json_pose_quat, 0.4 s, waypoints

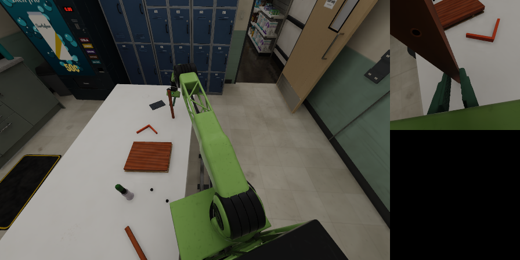R 992 50 145, -60 38 -71, 53 85 0, 20. Base. Head -19 50. Camera 13 169 964, 61 -21 -77, -33 -94 0
{"arm": {"position": [0.992, 0.050, 0.145], "rotation": [0.367, -0.257, -0.888, -0.107], "gripper": 0.020}, "base": [0.000, 0.000, 0.000], "head": [-0.335, 0.872]}

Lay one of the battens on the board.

{"arm": {"position": [0.984, 0.058, 0.170], "rotation": [0.383, -0.304, -0.865, -0.114], "gripper": 0.000}, "head": [-0.333, 0.872]}
